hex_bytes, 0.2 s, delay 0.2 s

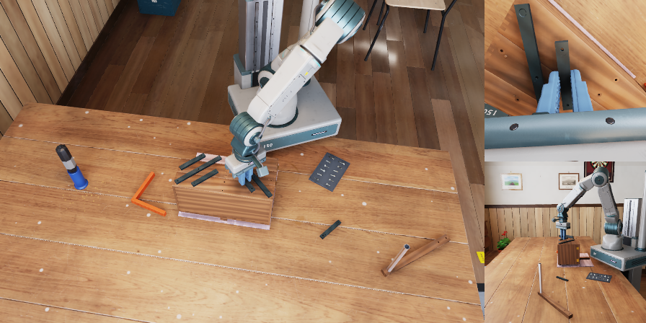R 12 974 672, -1 100 0, -82 -1 -57, 13. Base. Camera 1937, 0 80 60, 100 0 0

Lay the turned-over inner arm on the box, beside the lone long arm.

7FF80685982381A7FFFEF800800800
